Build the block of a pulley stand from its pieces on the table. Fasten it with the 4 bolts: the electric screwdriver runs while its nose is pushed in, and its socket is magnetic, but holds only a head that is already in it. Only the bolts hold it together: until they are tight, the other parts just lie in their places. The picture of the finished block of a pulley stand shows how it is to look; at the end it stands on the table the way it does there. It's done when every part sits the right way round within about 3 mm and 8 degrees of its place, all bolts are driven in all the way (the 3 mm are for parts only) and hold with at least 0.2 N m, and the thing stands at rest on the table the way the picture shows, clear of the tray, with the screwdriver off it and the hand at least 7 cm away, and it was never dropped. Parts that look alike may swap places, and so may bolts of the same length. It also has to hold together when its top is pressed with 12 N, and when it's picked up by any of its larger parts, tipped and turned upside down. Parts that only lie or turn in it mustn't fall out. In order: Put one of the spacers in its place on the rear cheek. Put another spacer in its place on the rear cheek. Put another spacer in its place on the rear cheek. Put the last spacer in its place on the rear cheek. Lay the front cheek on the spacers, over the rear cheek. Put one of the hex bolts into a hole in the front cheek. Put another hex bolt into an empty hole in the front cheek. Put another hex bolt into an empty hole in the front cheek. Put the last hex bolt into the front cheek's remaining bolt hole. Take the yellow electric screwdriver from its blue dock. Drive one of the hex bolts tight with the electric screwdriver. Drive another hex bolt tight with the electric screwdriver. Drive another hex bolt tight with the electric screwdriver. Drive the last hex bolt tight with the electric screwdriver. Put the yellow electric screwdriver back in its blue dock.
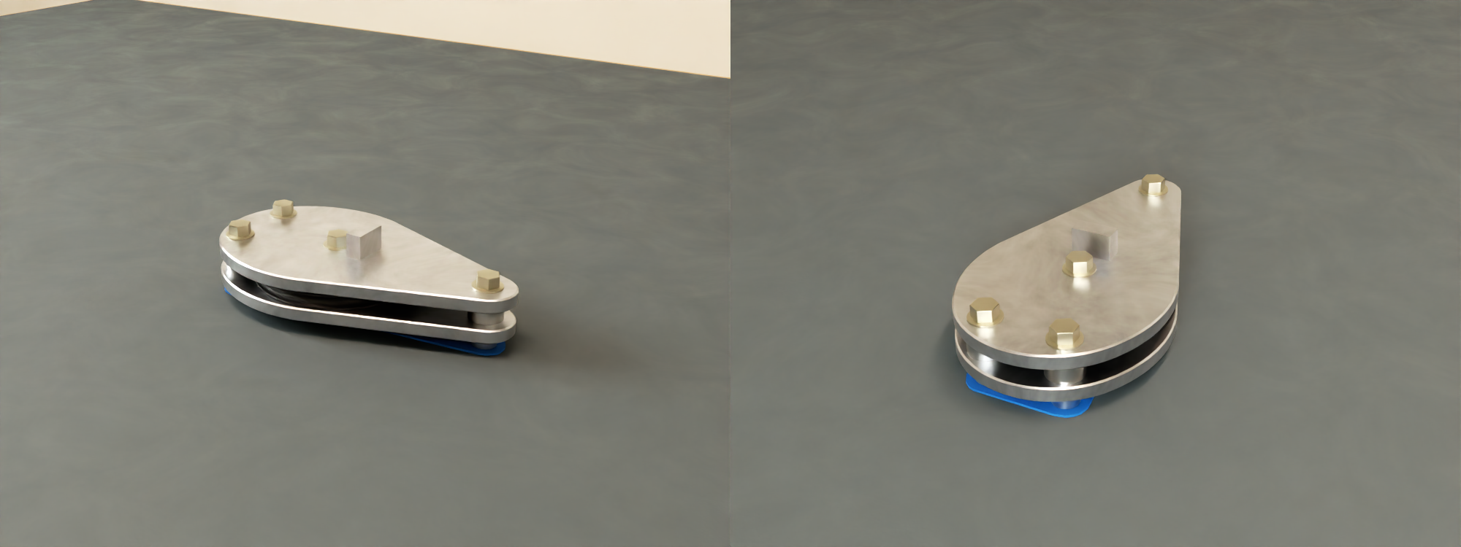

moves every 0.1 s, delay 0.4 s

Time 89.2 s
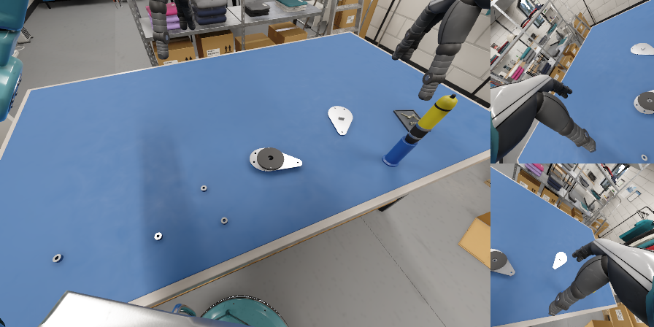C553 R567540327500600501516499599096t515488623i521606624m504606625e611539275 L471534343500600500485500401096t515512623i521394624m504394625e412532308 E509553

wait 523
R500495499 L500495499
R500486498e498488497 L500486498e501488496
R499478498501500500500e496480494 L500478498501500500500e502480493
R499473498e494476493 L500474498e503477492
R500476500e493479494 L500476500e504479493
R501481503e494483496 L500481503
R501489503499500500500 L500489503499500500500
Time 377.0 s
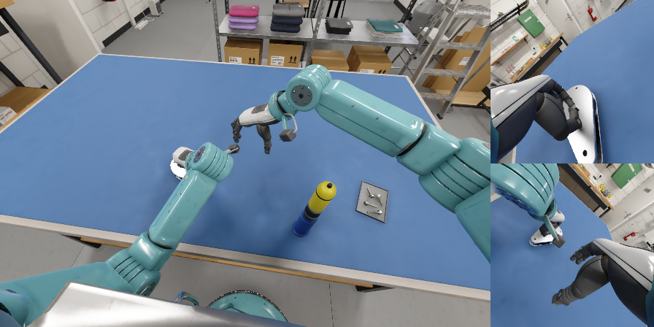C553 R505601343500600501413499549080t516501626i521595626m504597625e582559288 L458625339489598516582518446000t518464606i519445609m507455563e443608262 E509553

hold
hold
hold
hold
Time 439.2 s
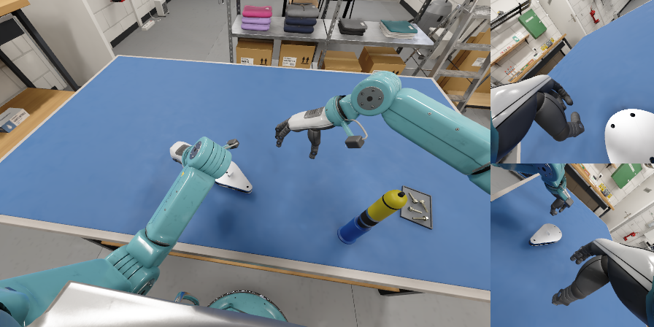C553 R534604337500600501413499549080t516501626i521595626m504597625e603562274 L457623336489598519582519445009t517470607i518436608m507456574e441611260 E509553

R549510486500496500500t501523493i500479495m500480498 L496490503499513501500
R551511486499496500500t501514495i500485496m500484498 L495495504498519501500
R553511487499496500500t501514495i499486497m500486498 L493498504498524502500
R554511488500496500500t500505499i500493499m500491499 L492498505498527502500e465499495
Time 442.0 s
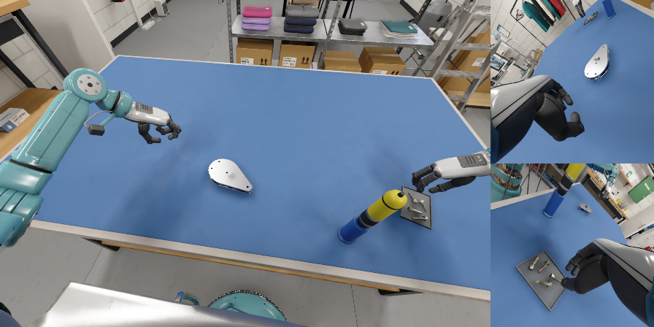C553 R624621315500600500403500526016t515531624i521562625m504563626e623562248 L438612350501600501404501471009t517470607i518436608m507456574e394582280 E509553

L500500500
hold
hold
hold
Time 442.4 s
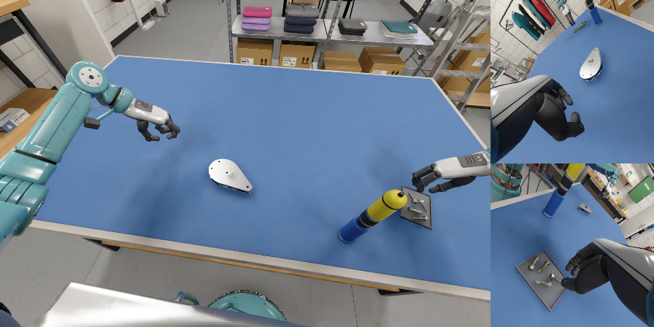C553 R624621315500600500403500526016t515531624i521562625m504563626e623562248 L437611351500600500402500480009t517470607i518436608m507456574e396580284 E509553

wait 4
R500503498
R499507495500499500500
R499513492e503501494
R498517489
R498517491
R499514495500499501500
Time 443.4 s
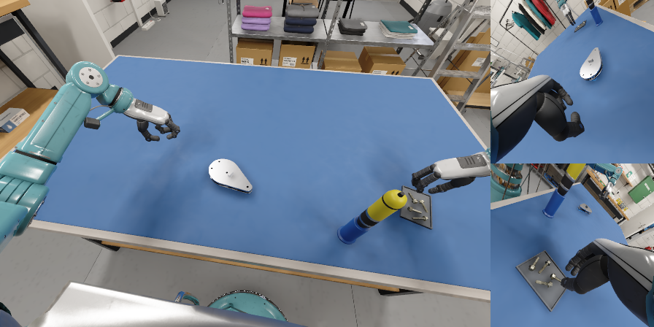C553 R624622315500600500403500526016t515531624i521562625m504563626e623562248 L437611351500600500402500480009t517470607i518436608m507456574e396580284 E509553

R500511498
R500509500
R500510500t500502500i500497500m500497500
R499510500499500500500t501504501i500495500m500494500
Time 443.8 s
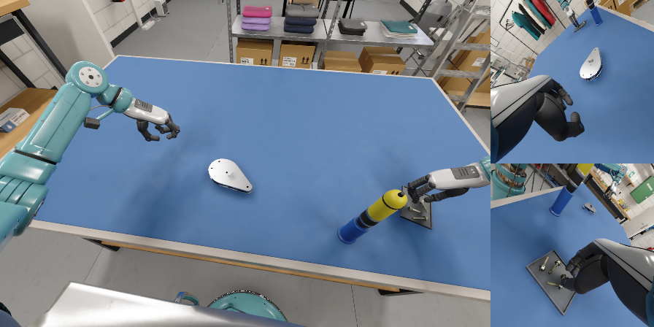C553 R623628311500600500403500525016t515531624i521562625m504563626e624563245 L437611351500600500402500480009t517470607i518436608m507456574e396580284 E509553

Ri500495500
Rt501501500i500499500m500499500
Rt501504498i500497499m500498499
R501500500
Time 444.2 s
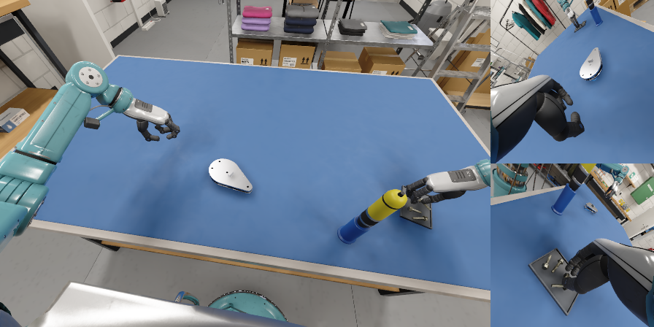C553 R624631311500600500403500524013t514533624i521561625m504561626e623564246 L438611351500600500402500480009t517470607i518436608m507456574e396580284 E509553

Rt500504499i500497499
hold
hold
hold
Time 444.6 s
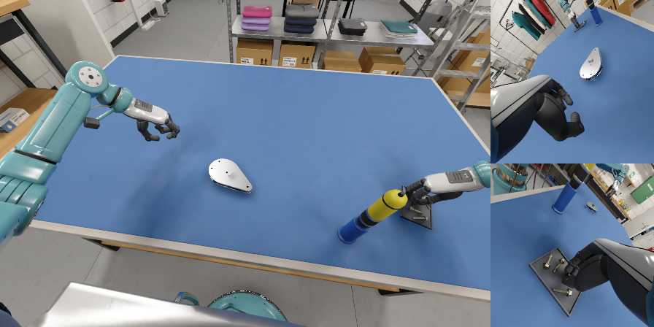C553 R623632311500600500403500524006t515536624i521557625m504557625e623565246 L437611351500600500402500480009t517470607i518436608m507456574e396580284 E509553

Rm500498499
hold
hold
hold
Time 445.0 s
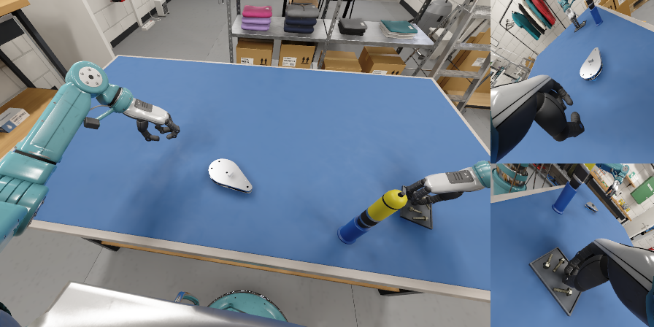C553 R623632310499600500403499524005t515537624i521556625m504557625e623565246 L437611351500600500402500480009t517470607i518436608m507456574e396580284 E509553

R500500501500499500500
R502500504500495500500
R504500507500490500500
R504501509500487500500
R504501508500488500500
R502500505500493499500t500501500i500501500m501500500
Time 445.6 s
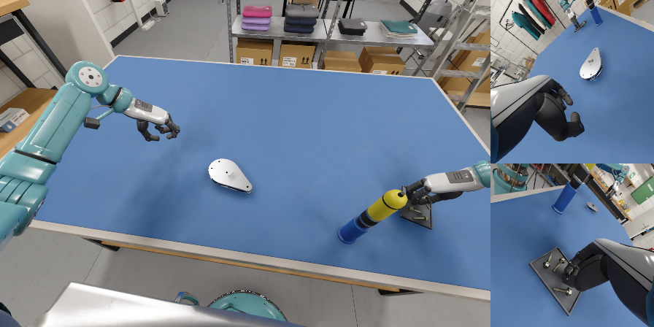C553 R624632311499600500403499523004t515537624i521556625m504557625e623565247 L437611351500600500402500480009t517470607i518436608m507456574e396580284 E509553

Rt500497500i500503500m500503500
Rt500495500i500505500m500504500
Ri500505501m500504500
Rm500502500
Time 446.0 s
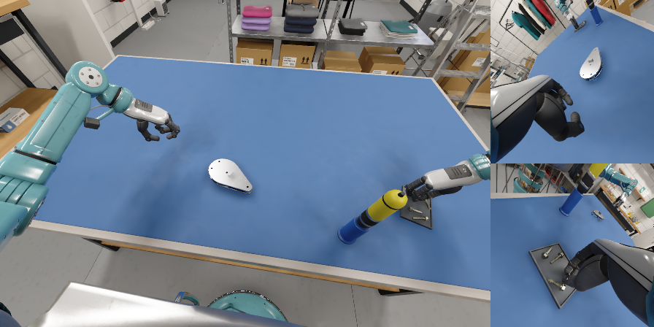C553 R625632314499600500400499507004t515537624i521556625m504557625e616565258 L437611351500600500402500480009t517470607i518436608m507456574e396580284 E509553

R500501500500498500500t500498500m500502500
R500502500500491500500
R499502501500486500500
R498500501500489500500
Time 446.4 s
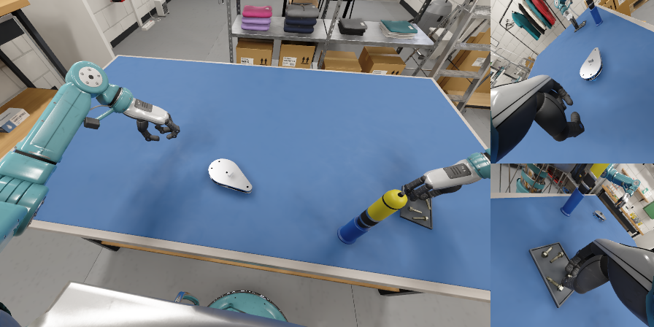C553 R625632314500600500400500506014t515533624i521561625m504561625e615564260 L437611351500600500402500480009t517470607i518436608m507456574e396580284 E509553

hold
R500500499
hold
hold
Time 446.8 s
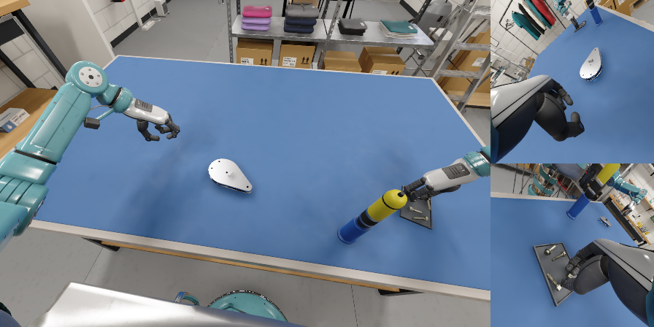C553 R625632314499600500400500494016t515531624i521562626m504563625e610563267 L437611351500600500402500480009t517470607i518436608m507456574e396580284 E509553

hold
hold
R500498500
R500497500t500497500i500503499m500503500
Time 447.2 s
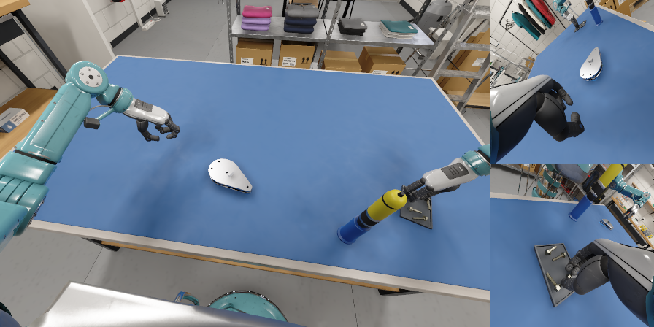C553 R625632314500600500400500492016t515531624i521562626m504563625e608563269 L437611351500600500402500480009t517470607i518436608m507456574e396580284 E509553

hold
Ri500503500
hold
Rt500497500i500504500m500503500
R500498500i500503500
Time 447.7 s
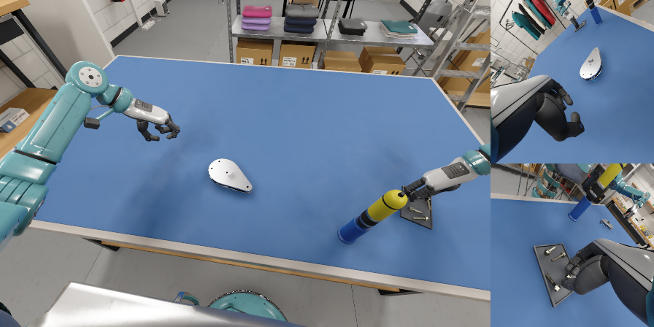C553 R625632314500600500400500492017t515531624i521562625m504563625e609563267 L437611351500600500402500480009t517470607i518436608m507456574e396580284 E509553

R500496500
R500494500
R500492500
R500489500
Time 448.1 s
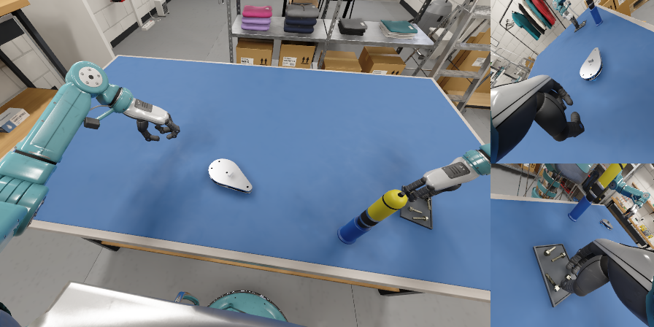C553 R625632314500600500400500492025t515527624i521567625m504567625e610563267 L437611351500600500402500480009t517470607i518436608m507456574e396580284 E509553

R500487502t500503500i500497500m500497500
R499486507t501504500m500499500
R498487511t501511498i499493499m500496499
R498489511t502520494i499487496m500493498
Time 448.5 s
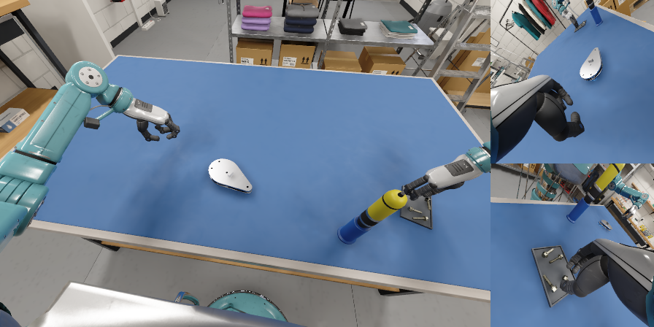C553 R625629314500600500400500492027t515526624i521568625m504568625e612563265 L437611351500600500402500480009t517470607i518436608m507456574e396580284 E509553

R499493507t502523492i499485495m500491497
R500497503t501515495i500490497
Rt500505499i500496500m500497500
Rt499485505i500507503m500505503
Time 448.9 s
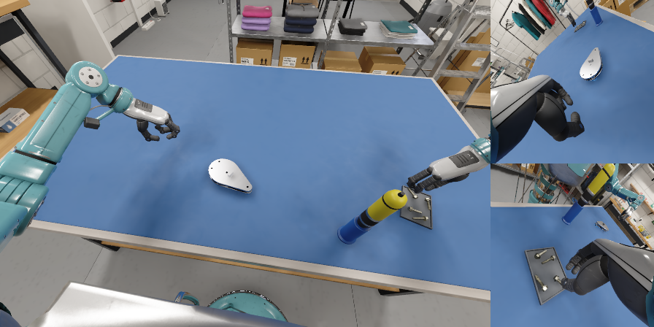C553 R624623317500600500400500492015t516534623i521563625m504565625e611560267 L437611351500600500402500480009t517470607i518436608m507456574e396580284 E509553

Ri500507502
hold
hold
hold
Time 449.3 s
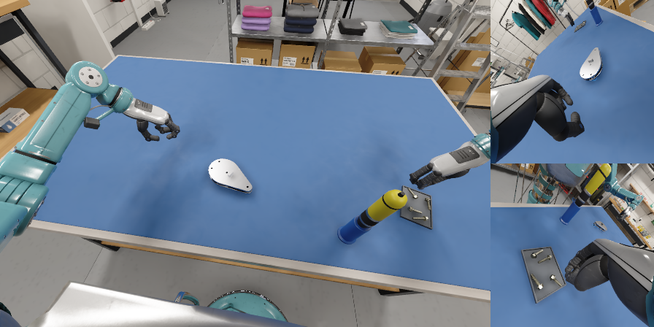C553 R624622318500600500400500492000t516545620i521556623m504558623e608558271 L437611351500600500402500480009t517470607i518436608m507456574e396580284 E509553

hold
Rt500499500
hold
hold
hold
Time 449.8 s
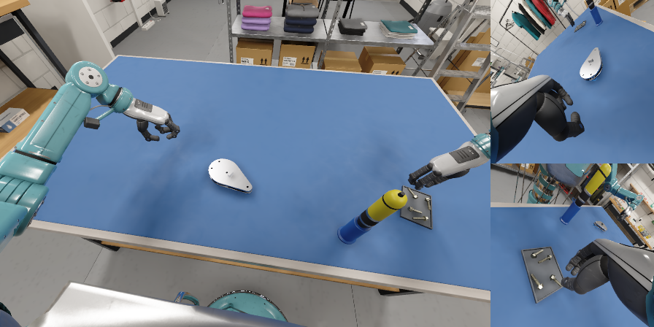C553 R624622318500600500400500492017t515531624i521563625m504563625e608558271 L437611351500600500402500480009t517470607i518436608m507456574e396580284 E509553

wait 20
R500499500
R500494500
R500486500
R501473500
R501462500
R500455501
R499455500
R499465500
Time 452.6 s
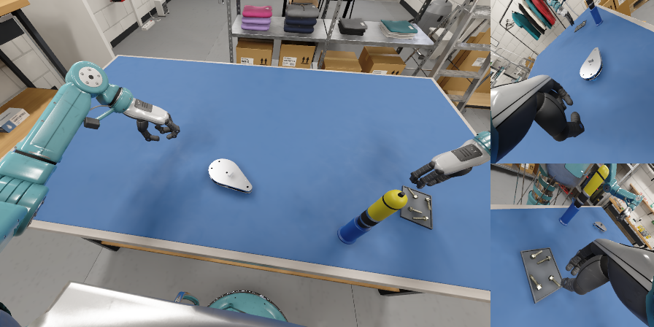C553 R624620318500600500400500492017t515531624i521563625m504563625e611558268 L437611351500600500402500480009t517470607i518436608m507456574e396580284 E509553

R499478499e504488498
R499489500
hold
hold
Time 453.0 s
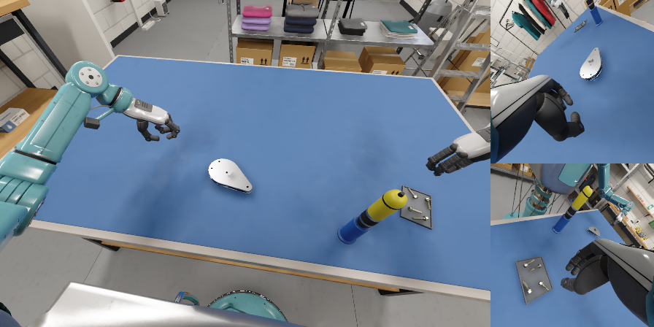C553 R624602319500600500400500492017t515531624i521563625m504563625e617552263 L437611351500600500402500480009t517470607i518436608m507456574e396580284 E509553

hold
hold
B500501500
B500508500
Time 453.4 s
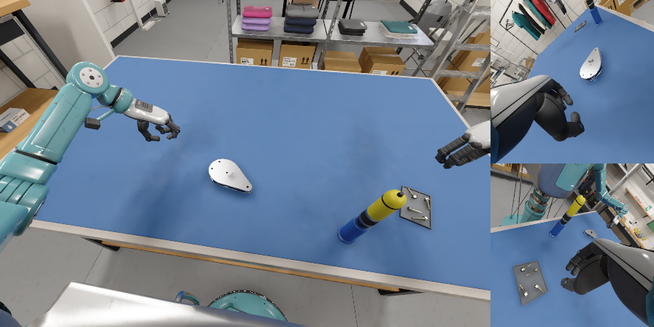C553 R624596319500600500400500492017t515531624i521563625m504563625e618549263 L437612351500600500402500480009t517470607i518436608m507456574e396580284 E509553

B500521500
R498499500 B499536500
B499548501
B499556501
B499558500
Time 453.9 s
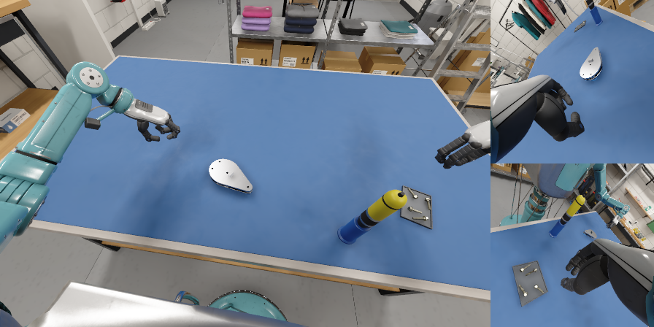C553 R624597319500600500400500492017t515531624i521563625m504563625e616549263 L437612351500600500402500480009t517470607i518436608m507456574e395580284 E509553

B499555500
B499548500
B500538500
B500524500
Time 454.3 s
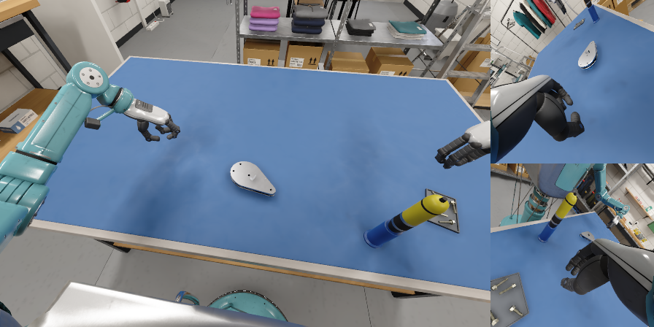C554 R622597321500600500400500492017t515531624i521563625m504563625e616550265 L435613353500600500402500480009t517470607i518436608m507456574e394581286 E509553

B500510500
hold
hold
hold
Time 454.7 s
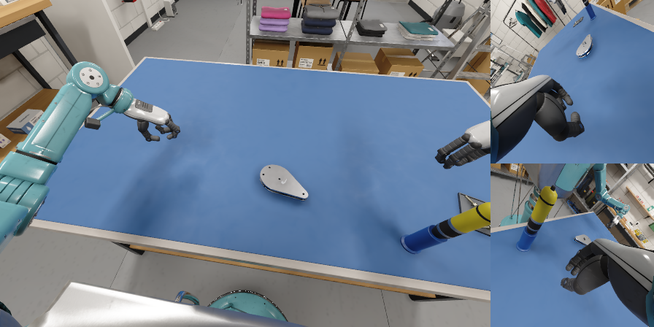C553 R622593322500600500400500492017t515531624i521563625m504563625e616546266 L436609354500600500402500480009t517470607i518436608m507456574e394577287 E509553

hold
hold
hold
hold
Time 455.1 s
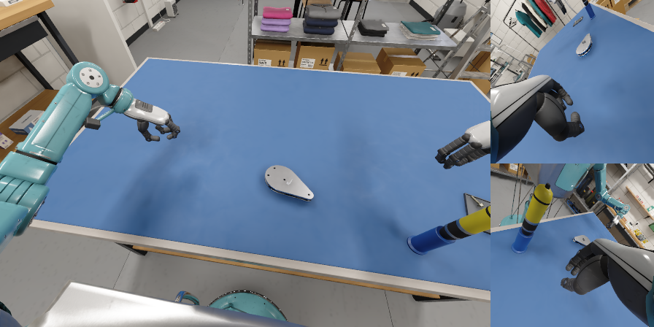C553 R625595322500600500400500492017t515531624i521563625m504563625e619547266 L438610354500600500402500480009t517470607i518436608m507456574e397578286 E509553

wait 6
E490503
E468509
E444515
E433518
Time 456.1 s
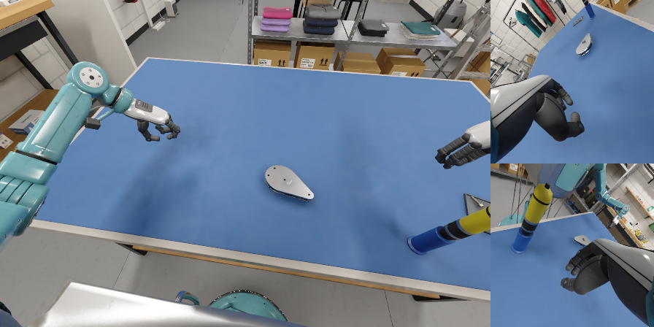C553 R625595322500600500400500492017t515531624i521563625m504563625e619547266 L438610354500600500402500480009t517470607i518436608m507456574e397578286 E509553

E445515
hold
hold
hold
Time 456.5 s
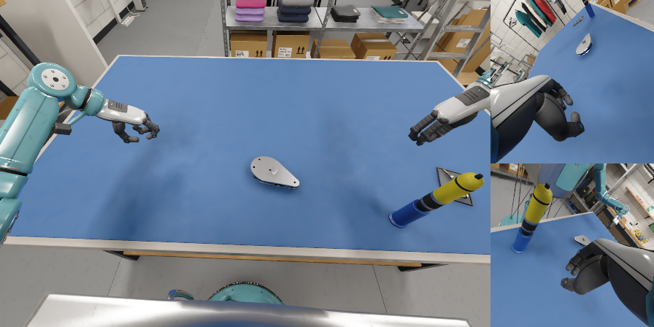C554 R615594339500600500402500481017t515531624i521563625m504563625e615547283 L426609351500600500405500469009t517470607i518436608m507456574e392578279 E501556

hold
hold
hold
hold
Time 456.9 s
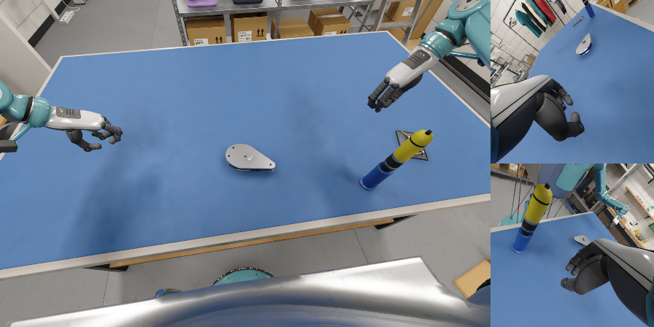C558 R592592355500600500407500463017t515531624i521563625m504563625e602545300 L404607332500600500412500452009t517470607i518436608m507456574e384575256 E492558

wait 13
L501500500
R501502502501503499500 L505500501
R503504504503506499500 L512500502
R506509507505512497500 L524500504
R509514510507518496500 L536500506
R511517513509523495500 L545500507
R512519516510525494500 L549501507
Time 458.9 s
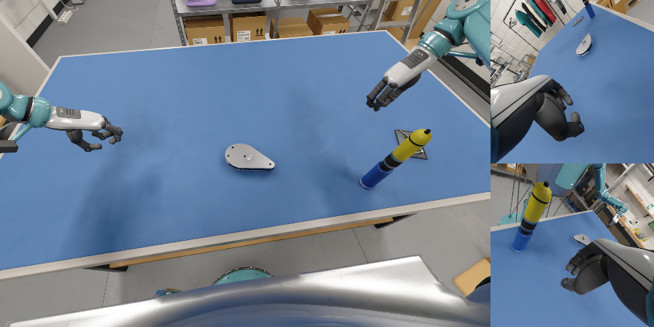C558 R598589355501600501406501465017t515531624i521563625m504563625e608541299 L411604330500600500413500451009t517470607i518436608m507456574e390572254 E492558

R512520516511525494500 L550501507
R512520516512525495500 L549500507
R513519515512526496500 L547499507
R515518514512526498500 L543499507
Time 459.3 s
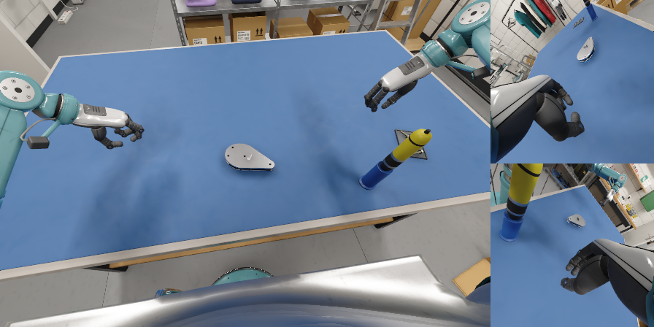C558 R602595360509599510401510492017t515531624i521563625m504563625e615544293 L426604333500600500413500452009t517470607i518436608m507456574e394575257 E492558

R516516513513525500500 L532500506
R516515512514525502500e513500480 L520500503
R517514510514525502500 L509500501
R518513508514525502500
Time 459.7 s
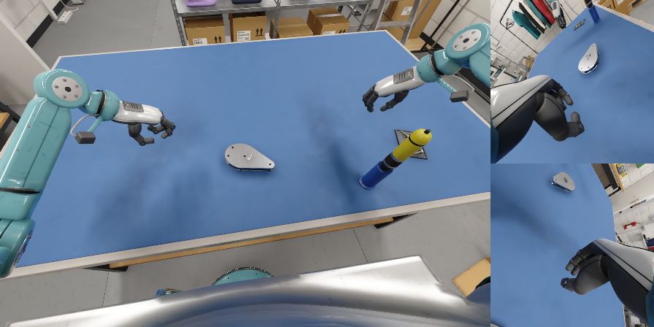C558 R608603367521596520406515530017t515531624i521563625m504563625e622548285 L446604336500600499413500452009t517470607i518436608m507456574e402578263 E492558

R518512507513525504500
R518511506513525507500
R518510503512524509500 L500500500
R518508501512524510500
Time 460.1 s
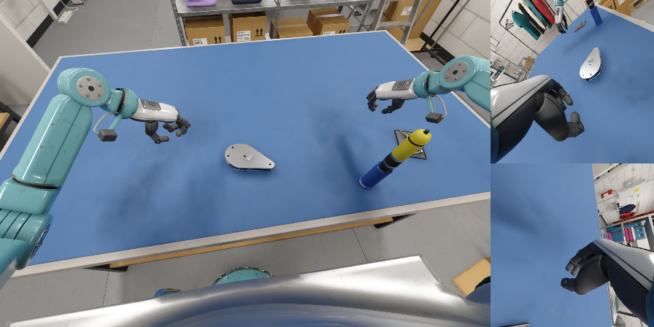C558 R609612374529591529423504563017t515531624i521563625m504563625e621552278 L448607339500600500412500452009t517470607i518436608m507456574e401583268 E492558

R518506500511524511500
R517506499509524511500
R517504498507525512500
R519502495507525513500
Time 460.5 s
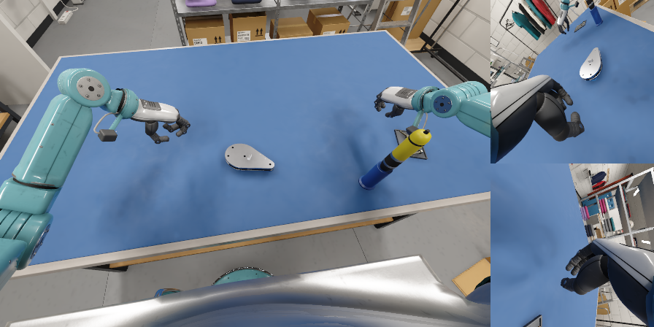C558 R617616376531589534450485585017t515531624i521563625m504563625e624553273 L448607339500600500412500452009t517470607i518436608m507456574e401583268 E492558

R520501493506525513500
R520502491504525513500
R517501490502525513500
R516500488500525513500
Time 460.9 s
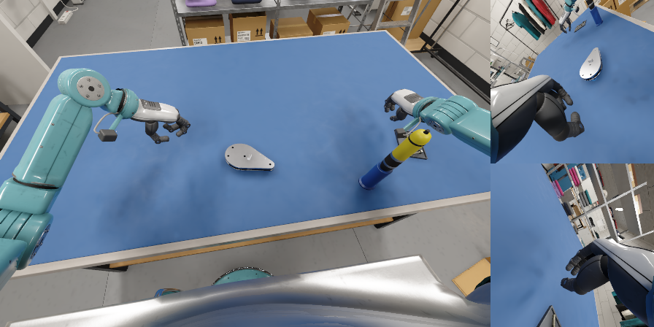C558 R624618375528590534486468594017t515531624i521563625m504563625e624559269 L448608339500600500412500452009t517470607i518436608m507456574e401583268 E492558

R516499486498525513500
R515499485498525513500e502497500
R513499484496525512500
R512499483494526511500
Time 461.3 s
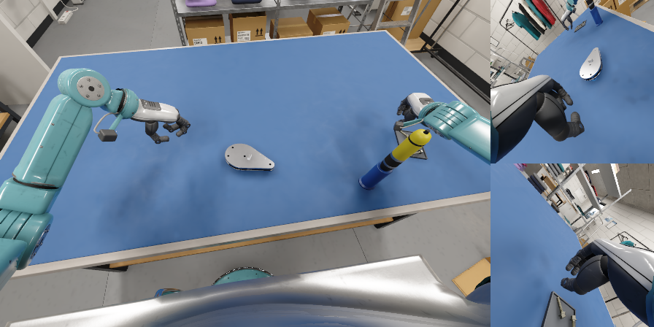C558 R631619371522593530526465590017t515531624i521563625m504563625e623564265 L448608339500600500412500452009t517470607i518436608m507456574e401583268 E492558

R511498483493526510500
R511498482492525509500
R510498482491523508500
R509499483492522507500
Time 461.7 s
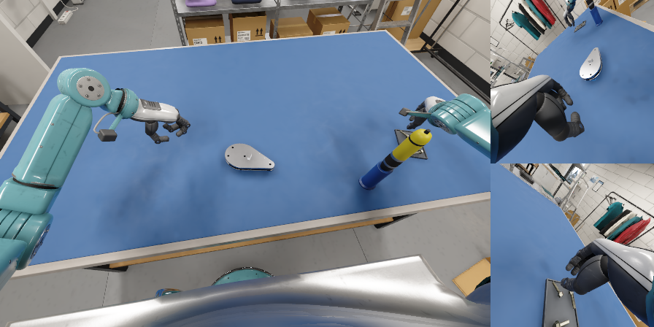C558 R637618364513597520562476575017t515531624i521563625m504563625e624563264 L448607339500600500412500452009t517470607i518436608m507456574e401583268 E492558

R506499488494517505500
R504499493496510504500
R502499497498505502500
hold
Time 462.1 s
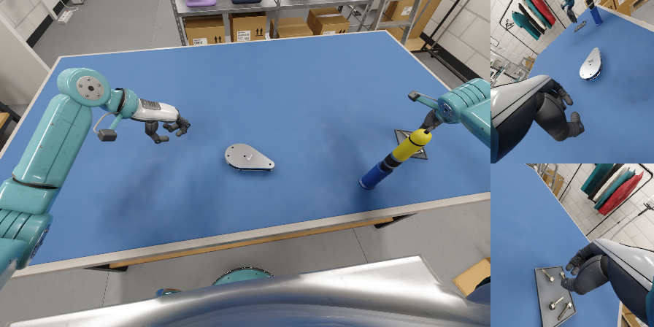C558 R641618356505600506586493550017t515531624i521563625m504563625e622564267 L448607339500600500412500452009t517470607i518436608m507456574e401583268 E492558

hold
hold
hold
hold
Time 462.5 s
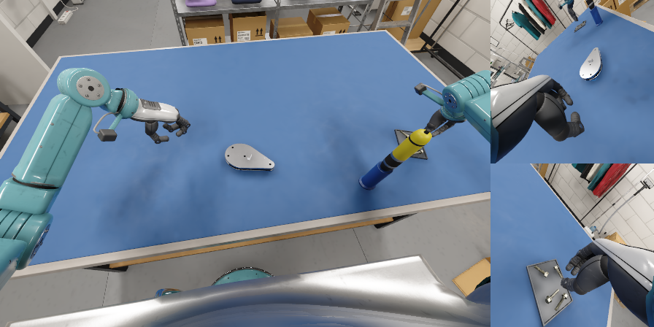C558 R643618353500600501593500538017t515531624i521563625m504563625e621565269 L448607339500600500412500452009t517470607i518436608m507456574e401583268 E492558

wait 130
R501496500
R501490500
R500486501499498503500
R499485502497495508500
R498489503496492514500
R497496504496488518500
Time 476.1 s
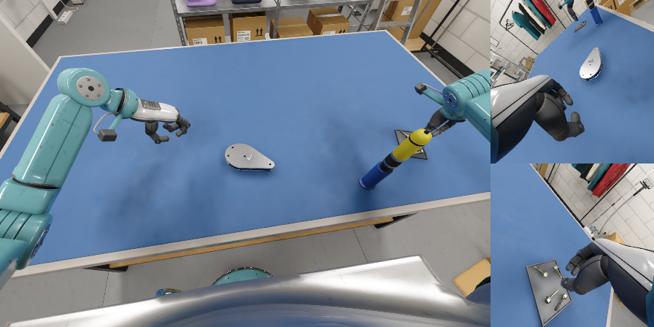C558 R643617353500600501593499538017t515531624i521563625m504563625e621565269 L448607339500600500412500452009t517470607i518436608m507456574e401583268 E492558

R496501503498484518500
R496502500500480517500
R497502497503478513500
R498503495506476509500
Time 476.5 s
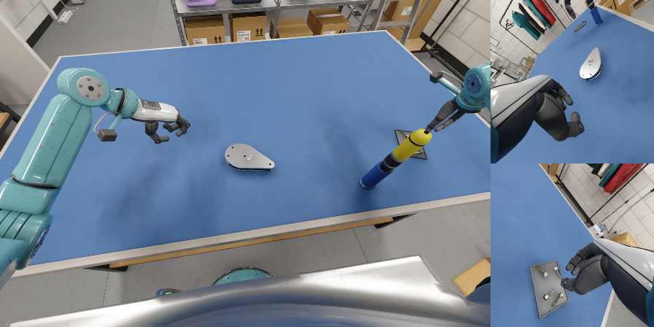C558 R642612354487599496588514545017t515531624i521563625m504563625e622562271 L448607339500600500412500452009t517470607i518436608m507456574e401583268 E492558

R497504493508476504500
R498504492509476501500
R497505492510476498500
R497505493510476495500
